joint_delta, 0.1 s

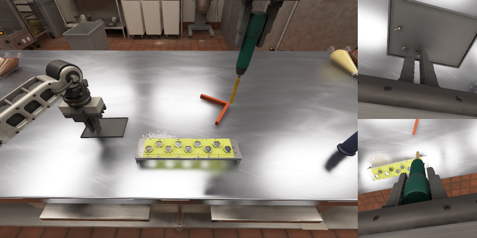R joints 117 30 -91 77 -70 106 -130, 484 -153 321, 2 1 -100, 0 -100 -1, 34. L joints 50 43 -45 88 -119 103 31, 487 291 30, 0 0 -100, 1 -100 0, 10. Torso joints 326. Base. Head 0 45. Camera 122 0 442, 71 0 -71, 0 -100 0

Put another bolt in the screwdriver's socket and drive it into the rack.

R501500501500500501500490 L498501500503500499499500 B500500500
